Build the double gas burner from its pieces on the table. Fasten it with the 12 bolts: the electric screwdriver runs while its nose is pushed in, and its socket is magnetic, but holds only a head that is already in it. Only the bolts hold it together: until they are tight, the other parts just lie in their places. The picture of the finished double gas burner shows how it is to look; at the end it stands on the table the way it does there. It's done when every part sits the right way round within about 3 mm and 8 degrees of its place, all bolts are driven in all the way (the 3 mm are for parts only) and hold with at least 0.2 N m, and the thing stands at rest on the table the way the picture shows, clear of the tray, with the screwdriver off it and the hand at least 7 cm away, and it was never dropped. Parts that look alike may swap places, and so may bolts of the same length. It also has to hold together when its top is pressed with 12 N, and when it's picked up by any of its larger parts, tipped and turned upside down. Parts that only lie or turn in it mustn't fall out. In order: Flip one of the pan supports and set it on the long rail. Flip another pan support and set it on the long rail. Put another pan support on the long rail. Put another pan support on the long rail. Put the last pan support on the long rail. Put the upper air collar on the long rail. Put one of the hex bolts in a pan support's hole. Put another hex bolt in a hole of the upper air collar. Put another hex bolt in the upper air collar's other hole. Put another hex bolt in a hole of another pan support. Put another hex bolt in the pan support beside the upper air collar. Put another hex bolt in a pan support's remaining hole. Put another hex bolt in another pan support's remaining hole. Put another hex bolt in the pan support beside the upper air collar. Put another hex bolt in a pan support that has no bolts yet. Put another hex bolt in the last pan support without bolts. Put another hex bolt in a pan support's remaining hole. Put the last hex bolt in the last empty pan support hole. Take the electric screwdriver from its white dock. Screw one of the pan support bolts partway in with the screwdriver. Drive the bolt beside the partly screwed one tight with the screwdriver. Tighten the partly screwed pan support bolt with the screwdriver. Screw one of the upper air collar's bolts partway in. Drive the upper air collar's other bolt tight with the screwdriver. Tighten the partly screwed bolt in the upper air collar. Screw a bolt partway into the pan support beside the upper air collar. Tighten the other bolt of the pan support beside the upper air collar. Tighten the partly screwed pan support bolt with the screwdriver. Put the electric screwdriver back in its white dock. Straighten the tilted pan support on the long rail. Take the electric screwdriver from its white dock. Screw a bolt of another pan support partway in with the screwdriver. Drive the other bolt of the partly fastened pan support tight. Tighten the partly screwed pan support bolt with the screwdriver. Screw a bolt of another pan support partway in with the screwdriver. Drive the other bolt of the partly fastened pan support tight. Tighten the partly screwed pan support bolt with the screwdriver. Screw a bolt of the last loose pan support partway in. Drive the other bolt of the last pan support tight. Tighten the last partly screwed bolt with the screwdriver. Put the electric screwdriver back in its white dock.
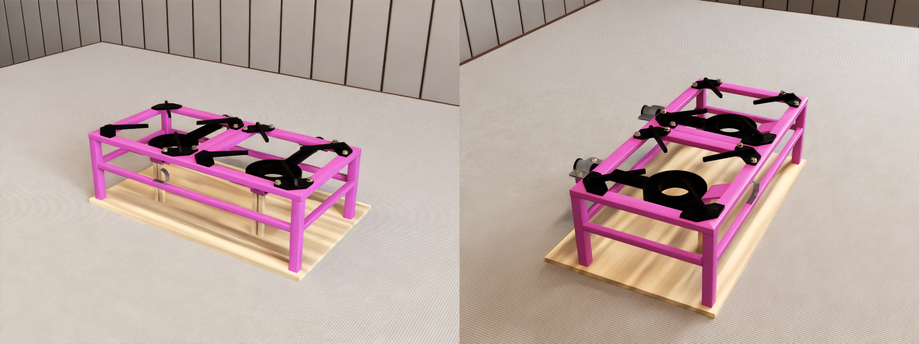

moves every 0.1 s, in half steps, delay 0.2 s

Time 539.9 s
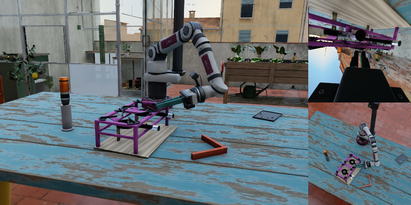C514 R505556485405522477525505403006

hold
hold
hold
R500500500500500500514
R500500500500500500505
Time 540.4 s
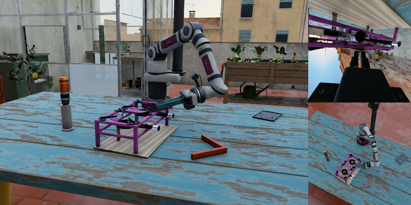C514 R505557485405522477525505403006

hold
hold
hold
hold
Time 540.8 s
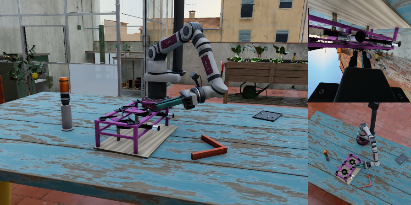C514 R505557485405522477525505403011

hold
hold
hold
hold
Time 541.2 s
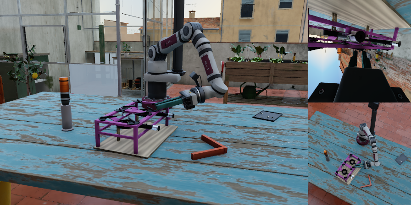C514 R505557485405522477525505403011

hold
hold
hold
hold
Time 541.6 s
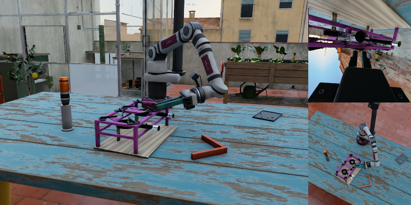C514 R505557485405522477525505403011

hold
hold
hold
hold
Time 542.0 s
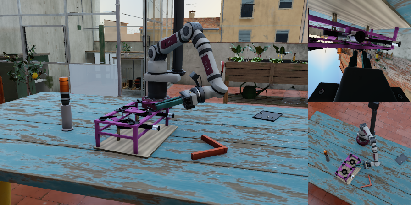C514 R505557485405522477525505403011

hold
hold
hold
hold
